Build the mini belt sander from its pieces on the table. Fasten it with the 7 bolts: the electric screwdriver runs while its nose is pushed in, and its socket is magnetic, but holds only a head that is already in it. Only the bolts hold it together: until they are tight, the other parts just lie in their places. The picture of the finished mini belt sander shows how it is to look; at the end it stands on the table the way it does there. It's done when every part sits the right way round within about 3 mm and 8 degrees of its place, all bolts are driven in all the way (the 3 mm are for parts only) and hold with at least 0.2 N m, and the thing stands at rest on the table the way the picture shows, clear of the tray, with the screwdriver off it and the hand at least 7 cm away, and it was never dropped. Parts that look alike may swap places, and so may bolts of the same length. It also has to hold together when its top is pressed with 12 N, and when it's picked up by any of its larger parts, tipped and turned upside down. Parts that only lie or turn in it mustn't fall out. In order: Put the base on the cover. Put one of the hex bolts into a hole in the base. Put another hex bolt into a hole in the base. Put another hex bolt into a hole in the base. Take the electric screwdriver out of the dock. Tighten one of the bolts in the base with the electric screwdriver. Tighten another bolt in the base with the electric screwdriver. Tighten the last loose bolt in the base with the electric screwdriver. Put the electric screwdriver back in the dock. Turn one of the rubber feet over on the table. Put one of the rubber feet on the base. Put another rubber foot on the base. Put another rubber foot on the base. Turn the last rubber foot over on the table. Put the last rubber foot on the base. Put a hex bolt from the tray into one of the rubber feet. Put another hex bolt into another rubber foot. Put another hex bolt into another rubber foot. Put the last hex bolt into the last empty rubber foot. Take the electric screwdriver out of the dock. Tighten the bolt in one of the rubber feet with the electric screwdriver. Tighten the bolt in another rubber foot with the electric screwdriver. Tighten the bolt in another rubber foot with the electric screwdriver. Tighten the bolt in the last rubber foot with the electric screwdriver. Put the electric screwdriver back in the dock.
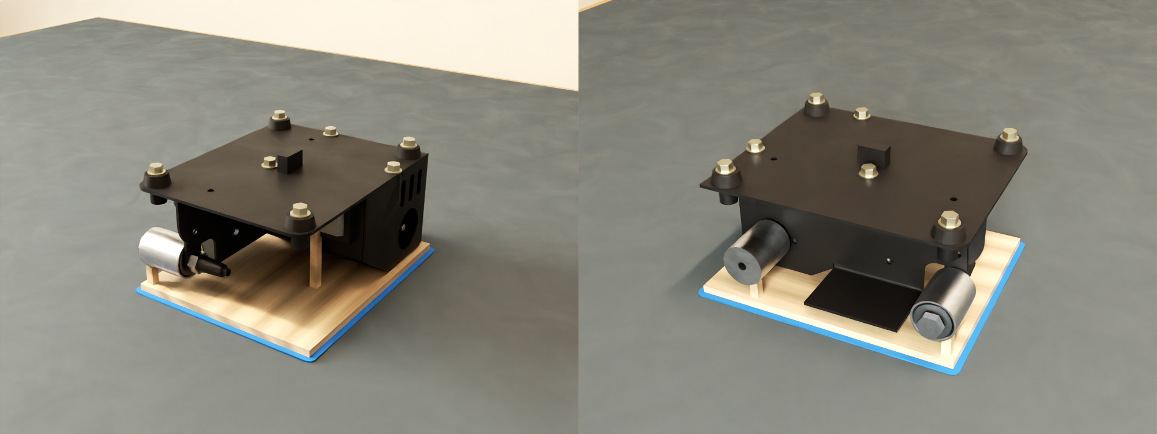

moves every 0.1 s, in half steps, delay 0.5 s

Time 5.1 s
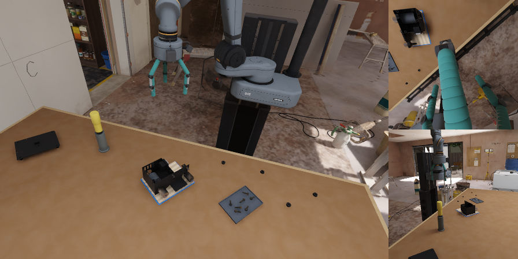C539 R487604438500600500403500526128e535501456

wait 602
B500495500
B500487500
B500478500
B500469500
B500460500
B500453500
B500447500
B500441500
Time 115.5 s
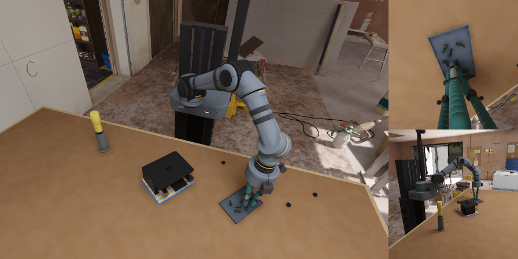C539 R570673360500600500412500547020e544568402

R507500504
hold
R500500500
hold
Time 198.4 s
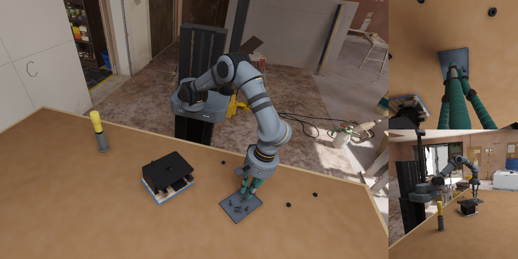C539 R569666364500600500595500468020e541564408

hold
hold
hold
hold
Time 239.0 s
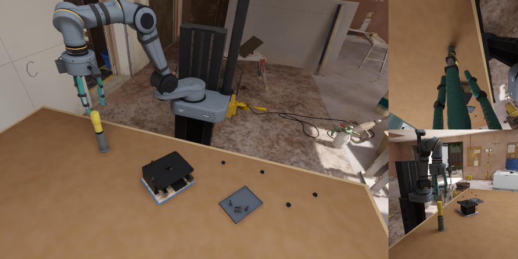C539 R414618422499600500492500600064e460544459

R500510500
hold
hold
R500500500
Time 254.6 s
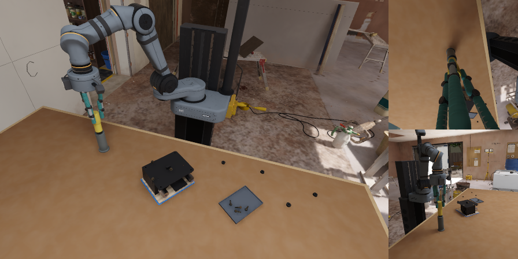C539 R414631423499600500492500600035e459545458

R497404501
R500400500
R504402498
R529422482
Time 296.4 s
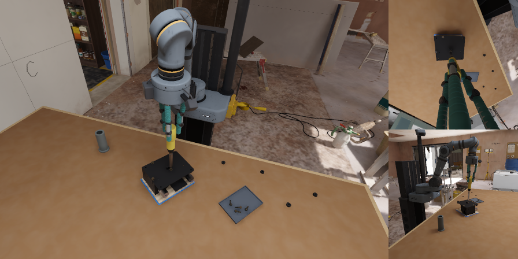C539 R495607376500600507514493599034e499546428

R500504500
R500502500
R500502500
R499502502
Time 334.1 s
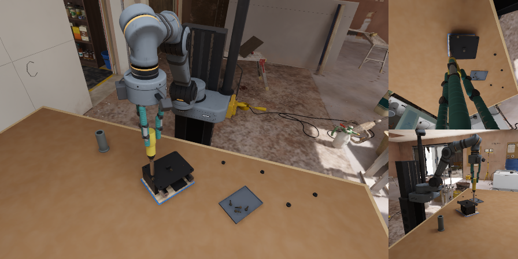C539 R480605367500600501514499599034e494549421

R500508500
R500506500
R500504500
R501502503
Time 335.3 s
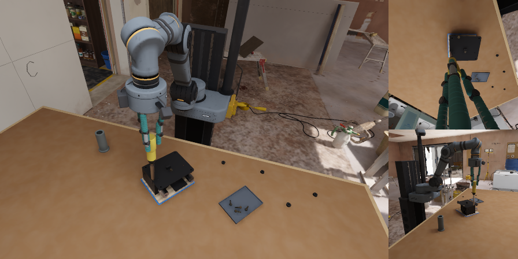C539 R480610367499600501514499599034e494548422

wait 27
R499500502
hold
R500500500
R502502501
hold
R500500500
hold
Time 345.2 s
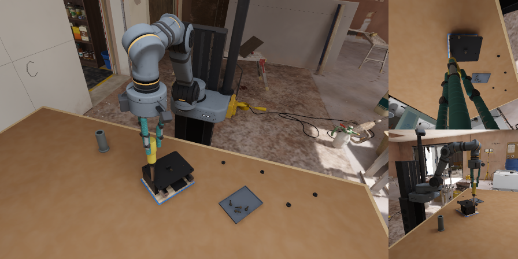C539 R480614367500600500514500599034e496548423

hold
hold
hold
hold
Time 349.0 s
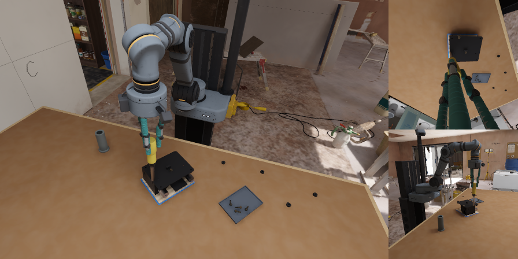C539 R480614367499600500514500599034e496548423

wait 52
R500504500
R500494500
R500478500
R496456502
R485434514
R459434534
R438444550
R426460559
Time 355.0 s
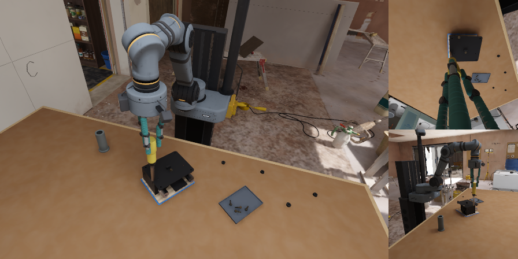C539 R480613367499600500514500599034e496548423

R421472563
R418480568
R415484570
R416488572
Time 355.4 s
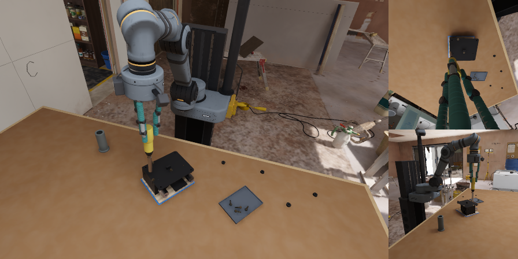C539 R476601371499600500514500599034e492548423

R417492570
R421496567
R419496566
R418498565
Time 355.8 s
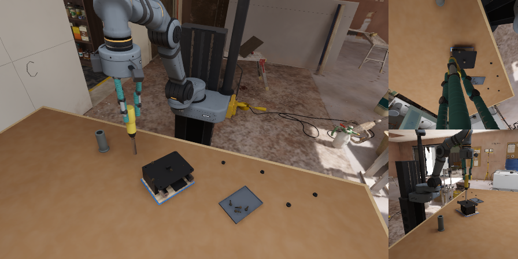C539 R460595384499600500514500599034e484546431

R418502565
R419506564
R422512561
R432532557
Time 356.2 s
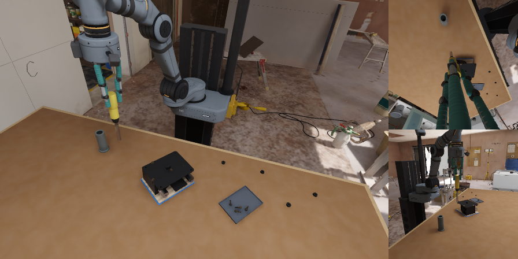C539 R442593399500600500514500599034e475545440

R447554548
R472570523
R492580502
R503580495
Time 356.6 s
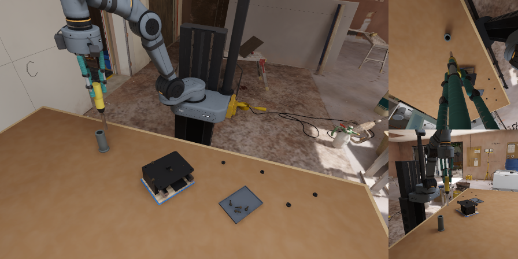C539 R423594415500600501514499599034e463546448

R506570497
R504558500
R503548499
R503538499
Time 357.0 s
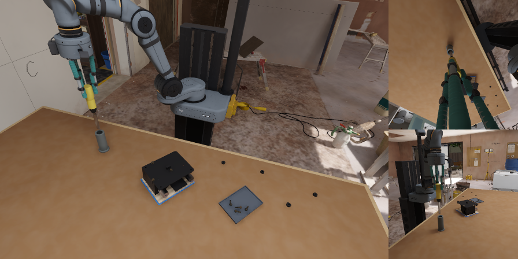C539 R413604423500600501514499599034e462545451

R502528501
R502518501
R503510499
hold
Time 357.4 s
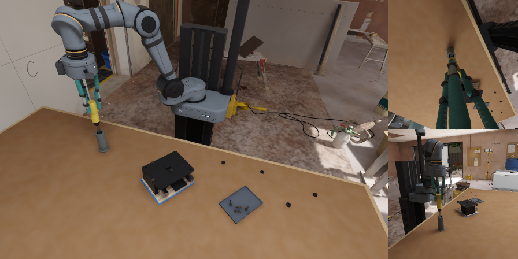C539 R413620423499600501514499599034e465545451

hold
hold
hold
hold
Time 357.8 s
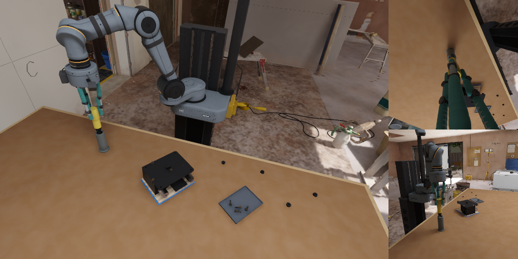C539 R413627423499600501514499599034e465545450

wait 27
R500500500
hold
R501502498
R501502498
R501504498
R500506500
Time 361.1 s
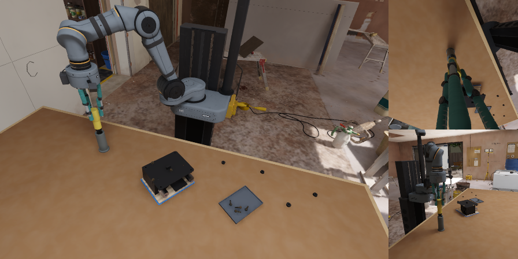C539 R414628423499600501514499599034e465545450

R502506501
R502506501
R500506500
R500506500
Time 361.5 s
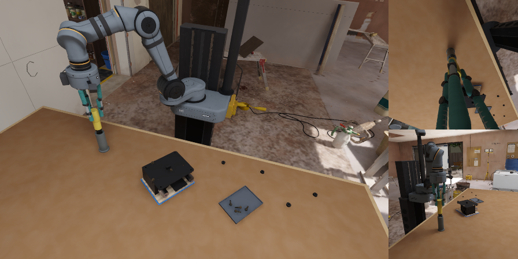C539 R414628422499600501514499599034e465545450

R500504500
R500502500
R500502500
hold
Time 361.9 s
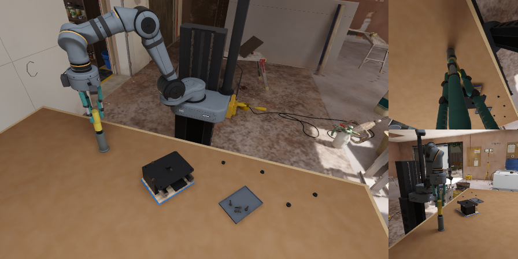C539 R414630422499600501514499599034e465545450

hold
hold
hold
hold
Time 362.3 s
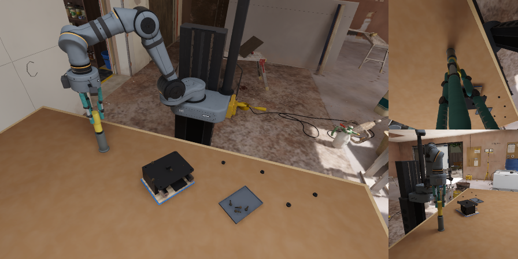C539 R414631422500600501514499599034e465545449

hold
R499502502500500500528
hold
R500502500
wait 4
R500494500
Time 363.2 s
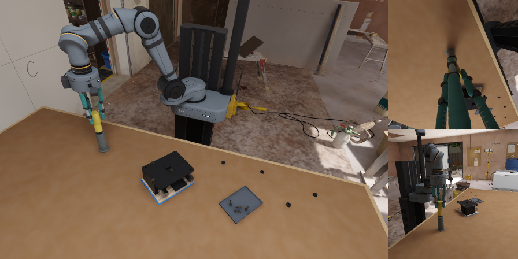C539 R414631422499600501514499599045e464545449

R500486500
R497468501
R497452501
R499440502
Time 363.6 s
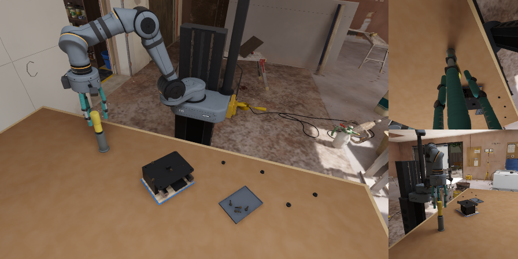C539 R414631422499600501514499599062e464545449

R500436500
R500442500
R498456499
R500470500
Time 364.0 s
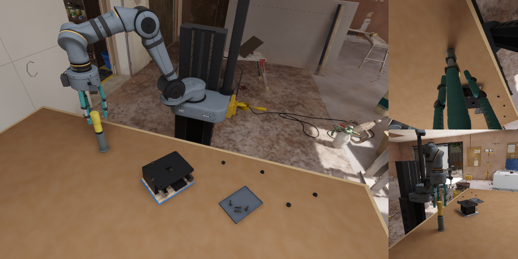C539 R413628422499600501514499599062e465545450

R500482500
R500490500
hold
hold
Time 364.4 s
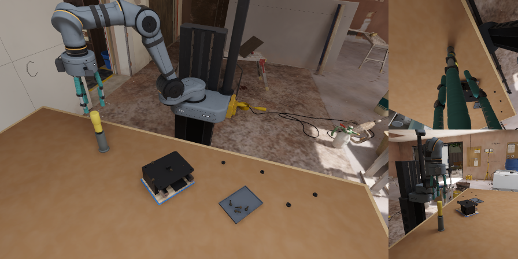C539 R413615423499600501514500599062e465545451

hold
hold
hold
hold
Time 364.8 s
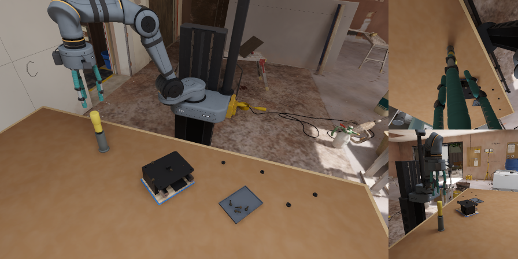C539 R413610423499600501514499599062e464545451

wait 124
R500498500
R500490500
R504480498500500500467
R515472486499498502500
R531468467498494503500
R552476447499488506500
R565490436499486509500
R575502431498484511500
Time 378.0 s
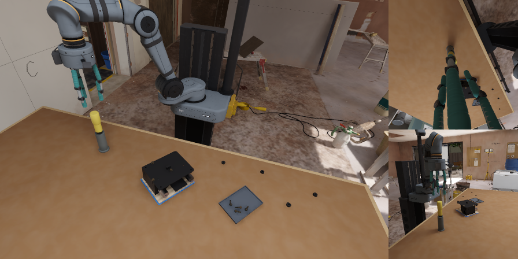C539 R413609423499600501514499599062e464545451

R582506432498484511500
R583508437498484511500
R585508441498484511500
R586508448498482511500
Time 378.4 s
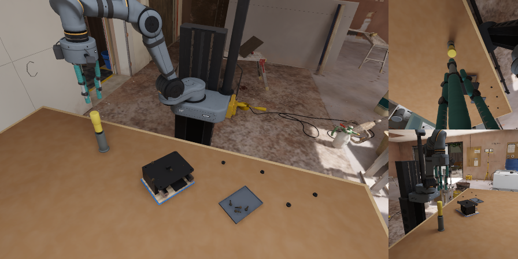C539 R419603416497600499510501599033e468544449

R586510453498482511500
R590514458498482511500
R594516462500482512500
R596516471500482512500
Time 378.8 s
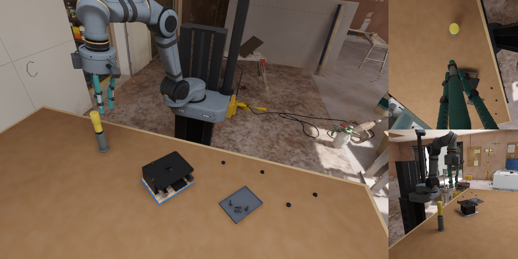C539 R436604402489599498498502600029e483542446

R596516475502482513500
R598518479502482513500
R600520484502482513500
R600522491502482513500
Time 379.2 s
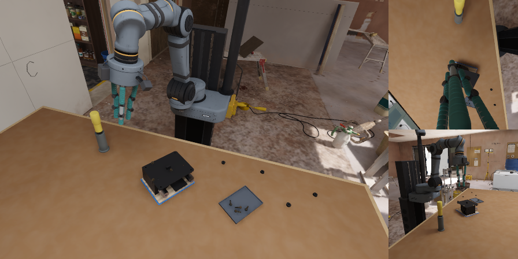C539 R458607390480598495483502599029e499541446

R597522501502482513500
R596526510503482511500
R598528515503484511500
R598530523505484512500
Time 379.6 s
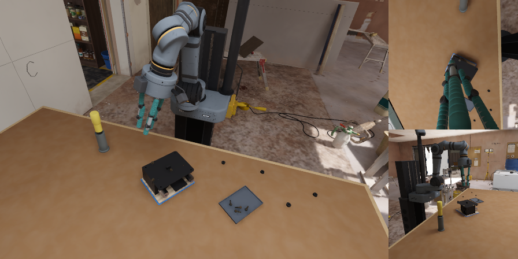C539 R478611384471595493470498595029e511541448

R595532528505484512500
R590534532505484512500
R587536537505486512500
R586538539506486510500
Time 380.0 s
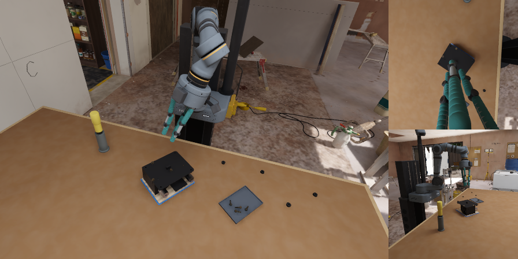C539 R497616384464593490459494591029e518541449

R583540540504486509500
R577548543504488509500
R572554547507488509500
R567562544505490507500
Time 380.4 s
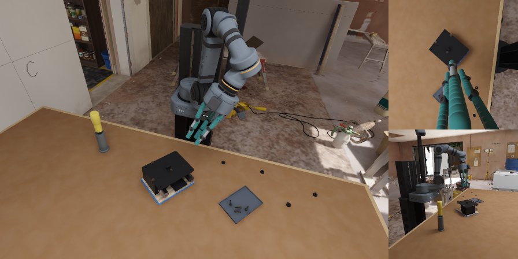C539 R517623389456589488450487586029e528541450

R559570542505490507500
R550580537504492505500
R543588530503494502500
R527586521502496501500
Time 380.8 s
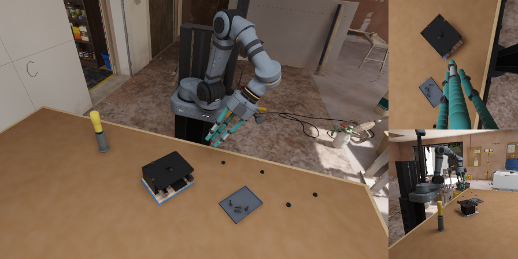C539 R535632398450585486443480580029e541541449

R515582514
R509570505
R503556502502500497500
R500536500
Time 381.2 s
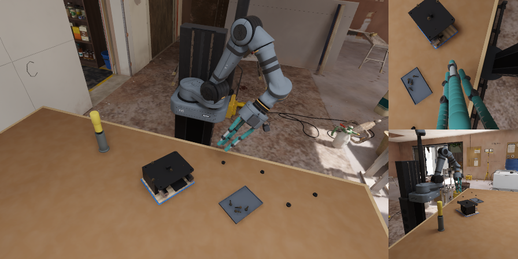C539 R548647407445582485439473575029e557545445

R500520500
hold
hold
hold
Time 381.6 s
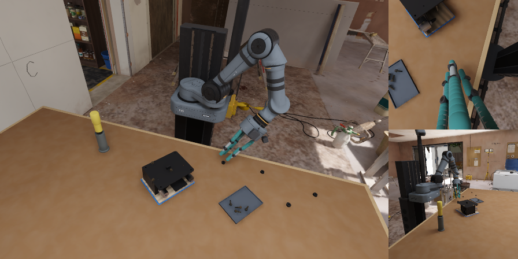C539 R553665410444581485439471574029e571553438

hold
hold
hold
hold
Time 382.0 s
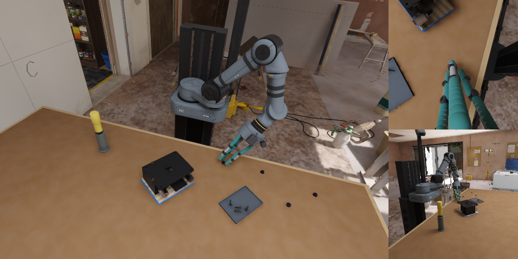C539 R553670410445582485438471573029e574556436

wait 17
R498504499
R498508499
R497508501
R497508501
R498506499
R501504498
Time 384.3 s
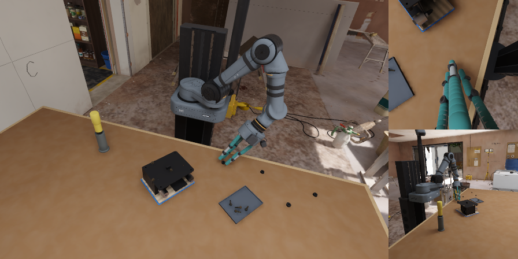C539 R553670410445582485438472573029e574556436

hold
hold
R500500500500500500491
hold
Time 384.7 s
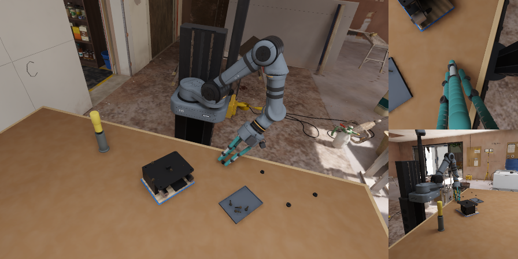C539 R552672410445582485438471573029e575557435

hold
hold
hold
R497500501503500490500
R496498500507500476500
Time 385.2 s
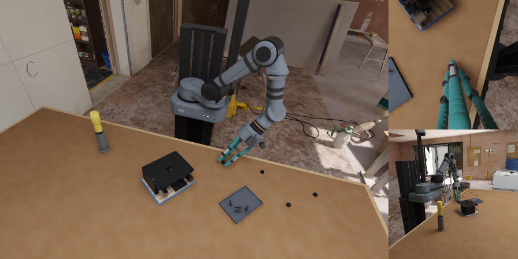C539 R552672410445582485438472573028e575557434

R491498499509500468500
R489498498510500464500
R492500498510500464500
R494500499511500465500
